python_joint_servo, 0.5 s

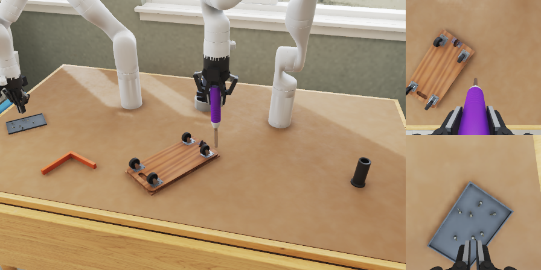R joints -69 38 -18 103 16 42 29, 308 -704 78, 0 0 -100, -23 -97 0, 7. L joints -2 23 -46 87 17 77 135, 435 122 297, 1 0 -100, 0 100 0, 36. Camera 1430 303 868, -80 -18 -57, -22 98 0
right.servo_j([-1.198, 0.655, -0.311, 1.803, 0.279, 0.732, 0.502])
right.gripper.move(0.007)
left.servo_j([-0.035, 0.407, -0.798, 1.513, 0.299, 1.347, 2.354])
left.gripper.move(0.036)

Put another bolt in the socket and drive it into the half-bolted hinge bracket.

right.servo_j([-1.104, 0.684, -0.178, 1.772, 0.174, 0.699, 0.119])
right.gripper.move(0.009)
left.servo_j([-0.034, 0.406, -0.798, 1.510, 0.299, 1.350, 2.355])
left.gripper.move(0.027)
